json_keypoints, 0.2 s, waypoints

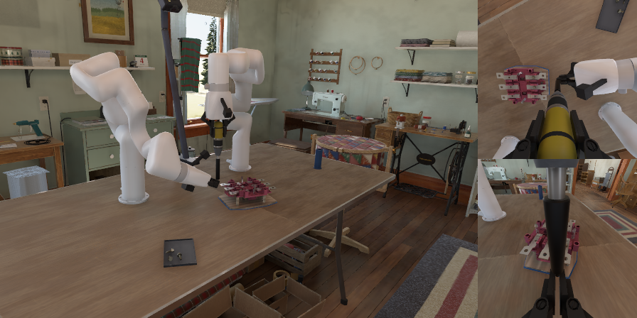R 373 -165 881, 15 89 -43, 99 -16 1, 5. L 375 -142 1085, 0 1 -100, -38 -92 -1, 35. Camera 1310 -1024 1345, -66 70 -28, 72 69 3
{"right": {"points": [355.6, -272.1, 932.2, 360.8, -163.2, 880.6, 385.4, -167.2, 880.7]}, "left": {"points": [375.0, -143.5, 1205.0, 364.5, -167.5, 1084.6, 385.8, -116.3, 1085.3]}}

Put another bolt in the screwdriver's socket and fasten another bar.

{"right": {"points": [355.7, -272.4, 932.4, 363.5, -163.9, 880.8, 383.3, -167.1, 881.0]}, "left": {"points": [375.8, -143.3, 1206.3, 367.5, -160.1, 1086.1, 382.9, -123.0, 1086.6]}}
